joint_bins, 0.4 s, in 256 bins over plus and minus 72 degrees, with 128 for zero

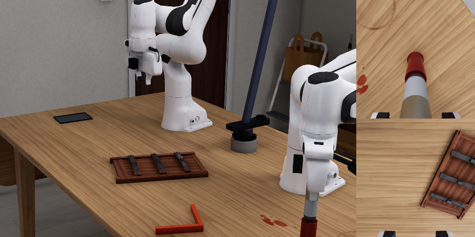R joints 12 -37 22 160 16 57 21, 340 -175 280, 0 0 -100, 0 100 0, 40. L joints -139 63 95 142 -70 73 -44, 370 676 191, 0 1 -100, 71 70 1, 52. Camera 1359 1529 774, -54 -78 -31, -83 56 2

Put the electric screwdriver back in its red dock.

128 128 128 128 128 128 128 127 127 127 132 127 131 130 127 166
